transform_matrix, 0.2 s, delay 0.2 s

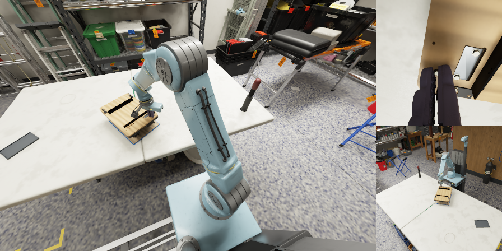R 535 191 109, 0 0 -100, 56 83 0, 4. Base. Camera 11 159 620, 59 -21 -78, -34 -94 0
matrix: -0.827 0.563 0.001 0.535 0.563 0.827 0.001 0.191 0.000 0.002 -1.000 0.109; gripper: 0.004
base: 0.000 0.000 0.000

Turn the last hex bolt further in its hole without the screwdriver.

matrix: -0.830 0.557 0.004 0.536 0.557 0.830 0.004 0.192 -0.001 0.005 -1.000 0.109; gripper: 0.000
